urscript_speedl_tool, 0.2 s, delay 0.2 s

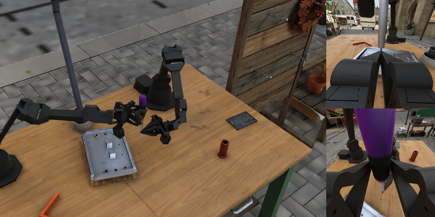R -14 1151 1412, 65 33 69, 73 -1 -68, 31. L -8 1285 1413, -90 5 -44, -44 1 90, 0. Camera 2194, 4 63 78, 100 -7 0

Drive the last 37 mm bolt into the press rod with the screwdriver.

speedl(in_tool([0.000, 0.000, 0.000, 0.00, 0.00, 0.00]), a=5) # right
rq_move(174) # right
speedl(in_tool([0.000, 0.000, 0.000, 0.00, 0.00, 0.00]), a=5) # left
rq_move(255) # left
